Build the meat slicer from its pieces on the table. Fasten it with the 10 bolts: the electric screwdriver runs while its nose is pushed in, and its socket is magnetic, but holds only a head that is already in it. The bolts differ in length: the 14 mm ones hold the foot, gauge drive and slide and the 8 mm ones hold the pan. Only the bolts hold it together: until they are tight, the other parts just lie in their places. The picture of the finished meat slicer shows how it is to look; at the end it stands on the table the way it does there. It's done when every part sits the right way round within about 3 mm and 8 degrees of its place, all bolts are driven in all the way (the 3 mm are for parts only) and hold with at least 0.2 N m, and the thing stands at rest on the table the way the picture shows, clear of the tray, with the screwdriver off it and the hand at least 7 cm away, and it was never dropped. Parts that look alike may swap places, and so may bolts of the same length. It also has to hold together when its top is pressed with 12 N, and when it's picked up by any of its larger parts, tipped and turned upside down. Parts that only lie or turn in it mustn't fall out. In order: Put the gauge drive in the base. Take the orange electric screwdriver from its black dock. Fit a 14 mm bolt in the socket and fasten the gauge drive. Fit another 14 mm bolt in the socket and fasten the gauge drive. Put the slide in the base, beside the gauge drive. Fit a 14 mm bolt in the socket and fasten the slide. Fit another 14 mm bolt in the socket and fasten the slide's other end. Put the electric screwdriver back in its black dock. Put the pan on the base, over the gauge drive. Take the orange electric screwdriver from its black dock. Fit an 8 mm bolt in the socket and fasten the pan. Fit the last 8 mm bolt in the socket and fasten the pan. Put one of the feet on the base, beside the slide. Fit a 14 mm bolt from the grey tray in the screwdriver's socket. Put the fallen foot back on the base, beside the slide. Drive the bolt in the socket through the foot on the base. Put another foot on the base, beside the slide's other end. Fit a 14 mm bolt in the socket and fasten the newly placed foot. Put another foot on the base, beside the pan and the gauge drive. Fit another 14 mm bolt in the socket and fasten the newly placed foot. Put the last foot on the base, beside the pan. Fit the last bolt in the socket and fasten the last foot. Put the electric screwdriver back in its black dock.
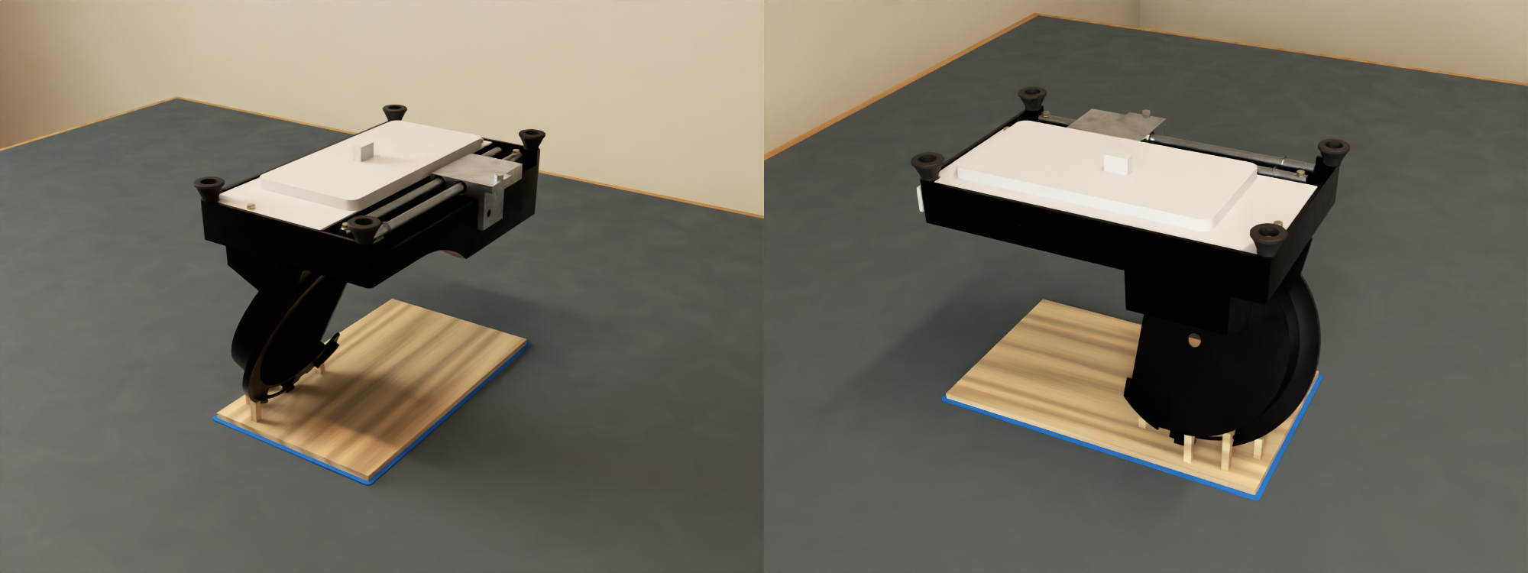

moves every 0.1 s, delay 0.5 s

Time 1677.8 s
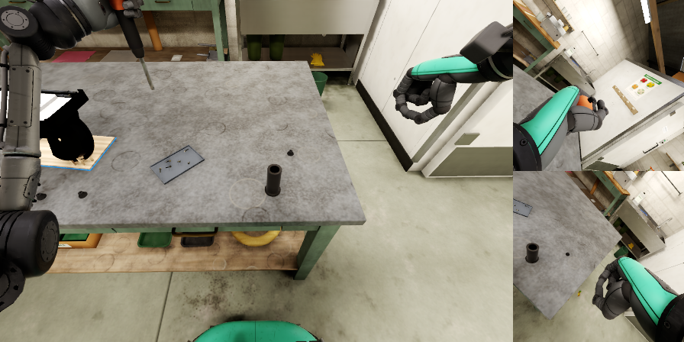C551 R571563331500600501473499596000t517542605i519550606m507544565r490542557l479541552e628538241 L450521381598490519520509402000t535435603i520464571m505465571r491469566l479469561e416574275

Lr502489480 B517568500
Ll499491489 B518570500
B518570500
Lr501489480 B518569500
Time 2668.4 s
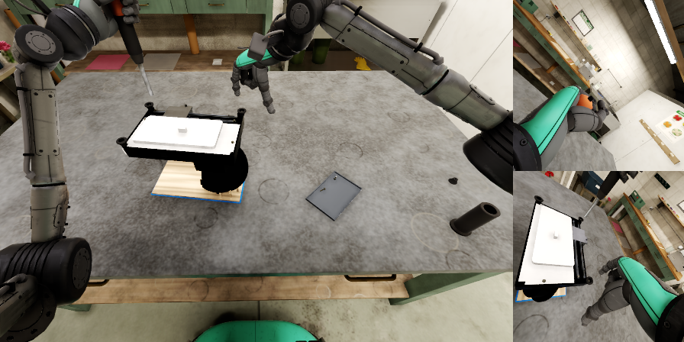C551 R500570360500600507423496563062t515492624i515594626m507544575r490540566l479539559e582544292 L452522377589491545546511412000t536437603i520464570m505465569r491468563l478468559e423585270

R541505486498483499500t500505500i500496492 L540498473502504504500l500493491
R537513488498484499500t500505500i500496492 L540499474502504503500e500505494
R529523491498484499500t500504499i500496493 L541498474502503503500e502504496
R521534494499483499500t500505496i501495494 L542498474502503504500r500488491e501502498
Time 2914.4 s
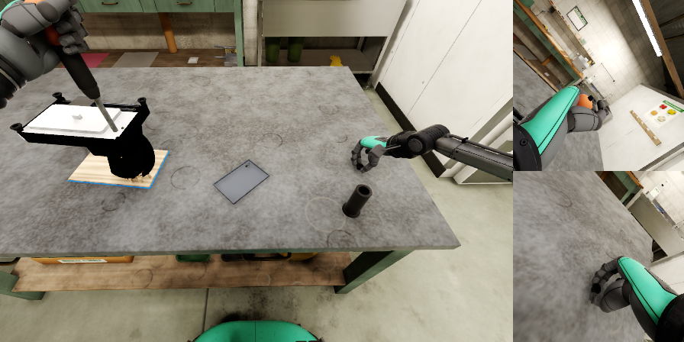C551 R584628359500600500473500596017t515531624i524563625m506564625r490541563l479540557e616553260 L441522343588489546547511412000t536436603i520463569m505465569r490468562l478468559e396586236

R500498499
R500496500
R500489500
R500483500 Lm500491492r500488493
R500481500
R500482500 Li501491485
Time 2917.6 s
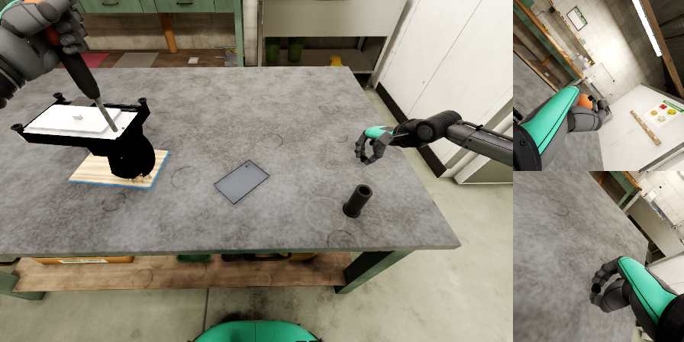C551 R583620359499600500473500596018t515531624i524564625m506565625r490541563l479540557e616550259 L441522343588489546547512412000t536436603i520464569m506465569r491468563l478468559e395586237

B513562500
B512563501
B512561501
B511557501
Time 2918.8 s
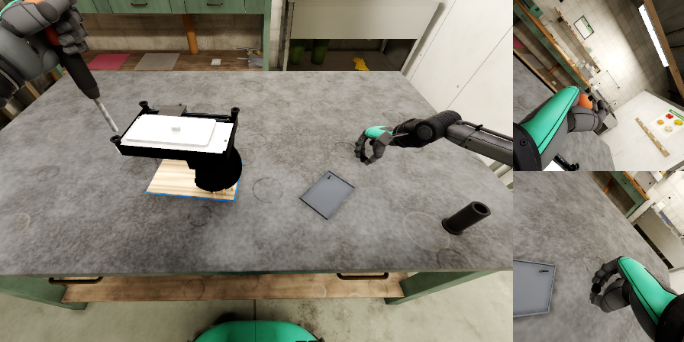C551 R584619359500600500473500596018t515532624i524564626m506565625r490541563l479540557e620550258 L441522343588489546547511412000t536436603i520463569m506465569r491468562l478467559e399586236

hold
hold
hold
hold
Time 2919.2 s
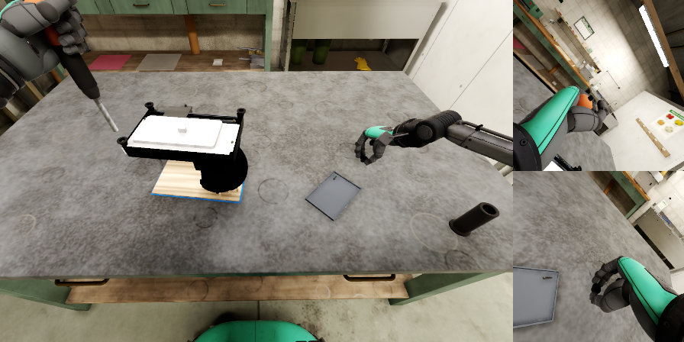C551 R583619359500600500473500596018t515532624i524564626m506565625r490541563l479540557e617550259 L441522343588489546547511412000t536436603i520463569m506465569r491468562l478467559e396586237

hold
hold
hold
hold
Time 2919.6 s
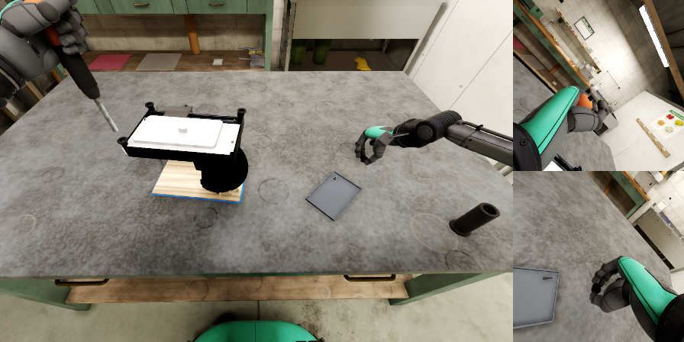C551 R584619359500600500473500596018t515532624i524564626m506565625r490541563l479540557e618550259 L441522343588489546547511412000t536436603i520464569m506465569r491467563l478468559e397586236

hold
hold
hold
hold
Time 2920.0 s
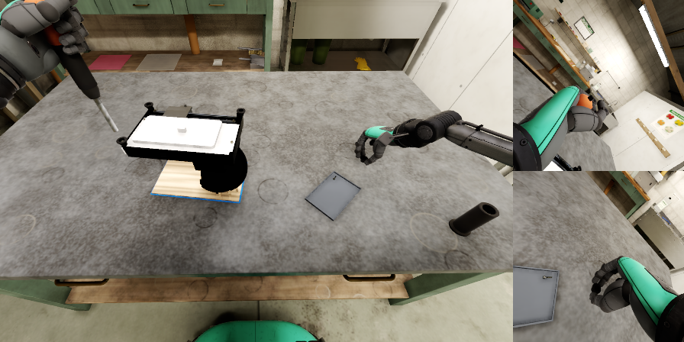C551 R583619359500600500473500596018t515532624i524564625m506565625r490541563l479540557e618550259 L441522343588489546547511412000t536436603i520464569m506465569r491467563l478468559e396586236

hold
hold
Lr501488491
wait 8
Rt501502500
hold
Lr500488491l501492492
hold
Rt500503499
hold
R498498499
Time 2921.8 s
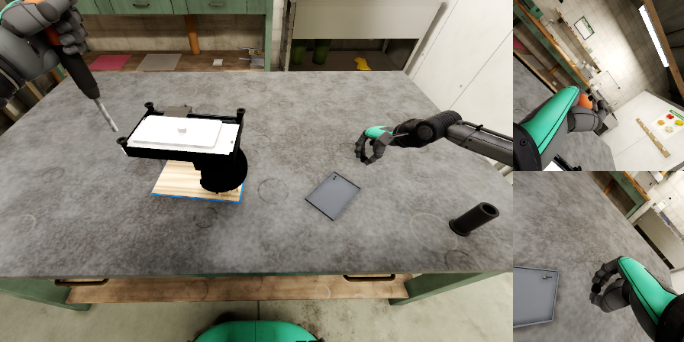C551 R583619359500600500473500596018t516531624i524564626m506565625r490541563l479540557e618550259 L441522343588489546547511412000t536436603i520464569m506465569r491468563l478468559e396586236

R493495498500498500500 Ll500493491
R485490497500496500500t499502500 Lr500488493
R474484495501494501500
R464479493501492501500
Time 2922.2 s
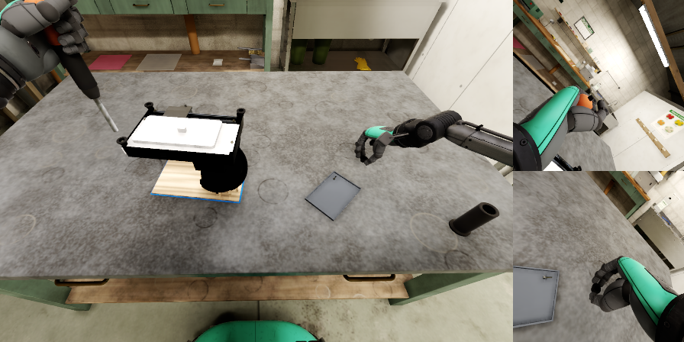C551 R583619359500600500473500596017t516532624i524564626m506565625r490541563l479540557e618550259 L441522343588489546547511412000t536436603i520463569m506465569r491468562l479467559e396586236

R460477492501490501500
R457477492500489501500
R457476492500489501500t501503499
R458475492501490502500 Lr499488493
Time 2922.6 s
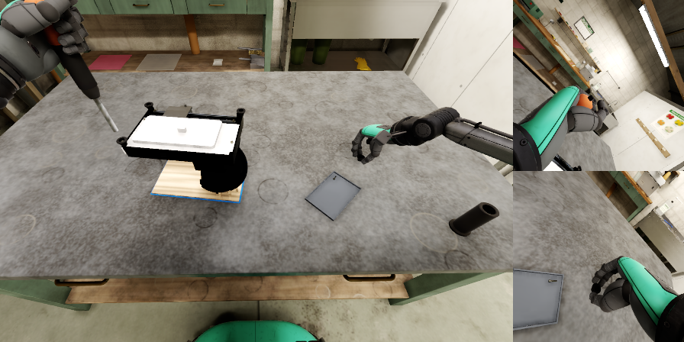C551 R579617358500600500469500595018t515531624i524564626m506565625r490541563l479540557e618549259 L441522343588489546547511412000t536436603i520463569m506465569r491468562l478468559e396586236

R458476492501490502500e493496512 Ll500493492
R457476491501490501500
R456476490500490501500
R456477490500489501500 Lr500488492
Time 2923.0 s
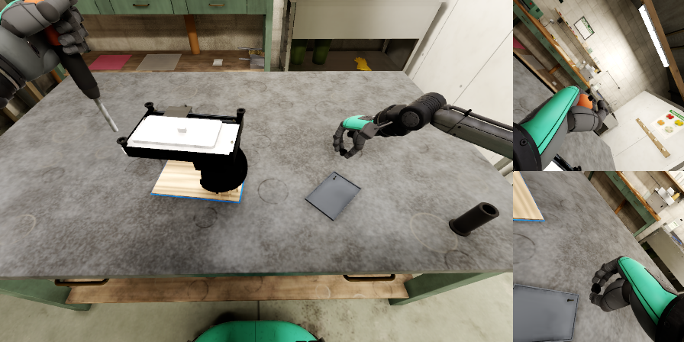C551 R561607355498600501455498589018t515531625i524563626m506565625r490541563l479540557e617549261 L441522343588489546547511412000t536436603i520463569m506465569r491468562l478468559e396586236

R456476491501489502500t500502499
R457476491501490502500
R457476490501490501500e483494519
R457475490501490501500
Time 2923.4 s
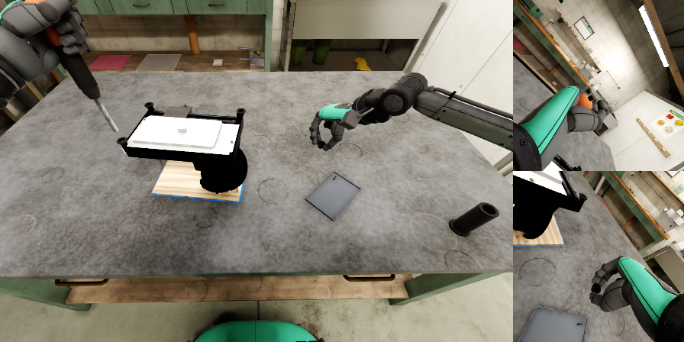C551 R542597352496600503442496582017t516532624i524564626m506565625r490541563l479540557e614547266 L441522343588489546547511412000t536436603i520463569m506465569r490467563l478468559e396586236

R458476489501490502500
R460481487500489502500
R461487483501489501500t499502500
R462492478501490501500
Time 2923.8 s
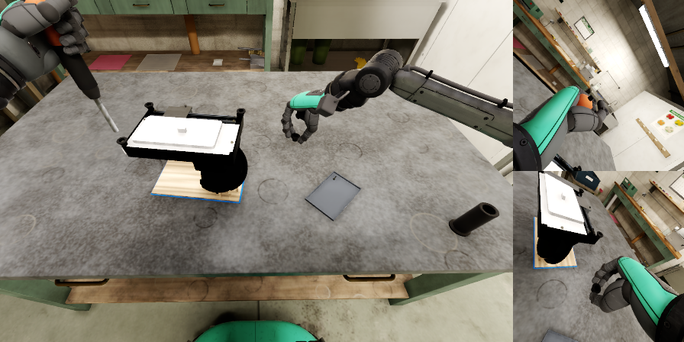C551 R523586348494600503430494572017t516532624i524564626m506565625r490541563l479540557e608547274 L441522343588489546547511412000t536436603i520463569m506465569r490467563l478468559e396586236

R464497472501491502500e486500510
R468501472501492502500 Lr501488491
R478502479500493501500t501502500
R486501487
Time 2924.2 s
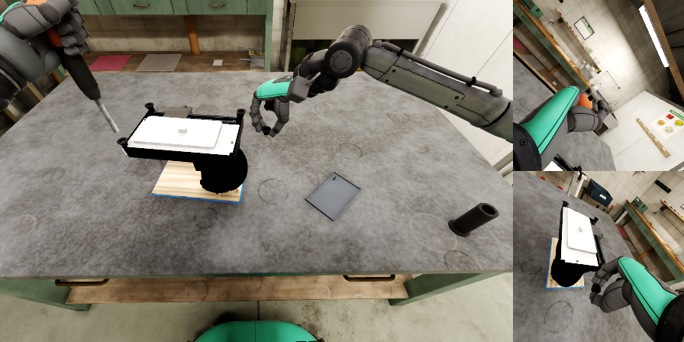C551 R503577342492600503419492558017t516532624i524564626m506565625r490541563l479540557e597546283 L441523343588489546547511412000t536436603i520463569m506465569r490467563l478468559e396586236

R494500493500498500500
Rt500503499
Lm499491492
hold
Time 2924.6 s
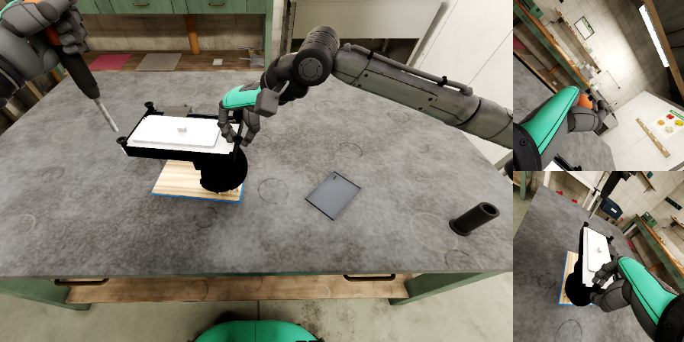C551 R490577332490599503413490548018t515531624i524563626m506565625r490541563l479540557e593545286 L441522343588489546547511412000t536436603i520463569m506465569r491467563l478468559e396586236

hold
Lr500488491
R500500500 Lm500491492
hold
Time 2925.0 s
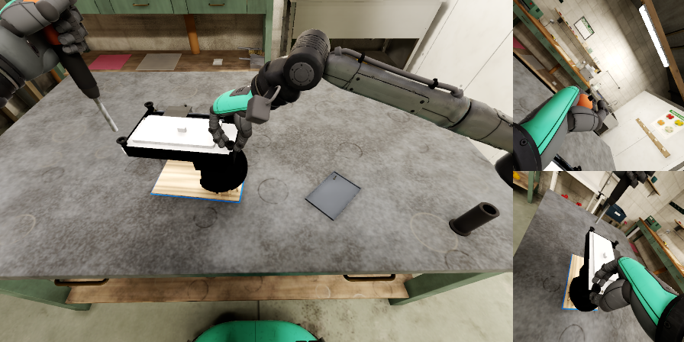C551 R488577330490599503412490546017t516532624i524563626m506565625r490541563l479540557e591546287 L441522343588489546547511412000t536436603i520463569m506465569r491467563l478468559e396586236

hold
Ll500493491
hold
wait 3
Lr500488493
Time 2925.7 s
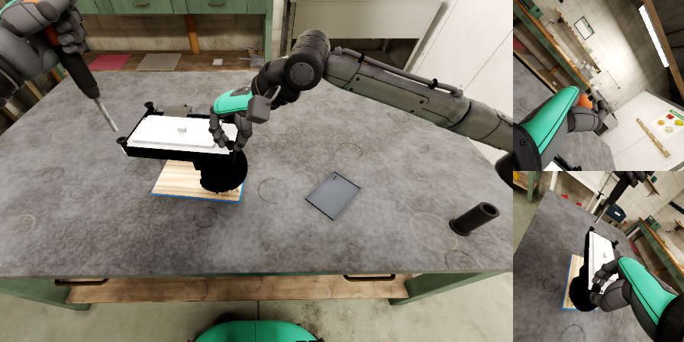C551 R488577330490599503412490546017t515532624i524563626m506565625r490541563l479540557e591546287 L441522343588489546547511412000t536436603i520464569m505465569r491468563l478468559e396586236

hold
hold
hold
hold
Lm500491492
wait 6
Lr499488493
hold
hold
Li501491487
Lr500488492
R501501499
R501504499
R501506499500500499500
R501506499
R500505499
hold
hold
hold
hold
